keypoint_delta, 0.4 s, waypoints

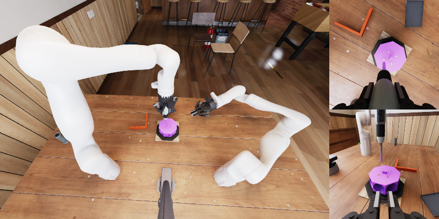R 203 659 491, -90 33 -28, -30 0 95, 12. L 6 538 417, 0 100 0, 89 0 45, 34. Camera 819, 0 79 62, 100 0 0

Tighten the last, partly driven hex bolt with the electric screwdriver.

R500500500 L500505500491501496508500505
